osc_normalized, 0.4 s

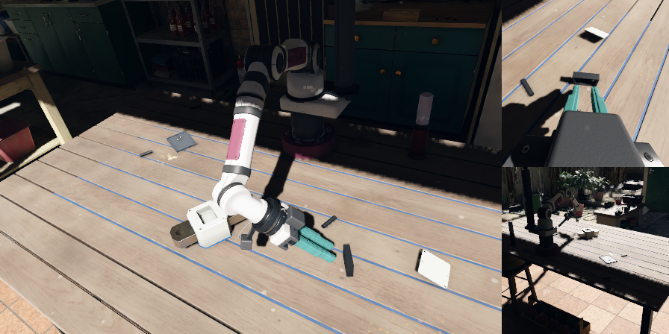R 418 248 52, -36 61 -70, 87 50 -1, 20. Camera 872 454 650, -63 -51 -59, -54 83 -14

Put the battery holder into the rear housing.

[-0.001, -0.001, 0.001, -0.004, -0.006, 0.003, 0.60]
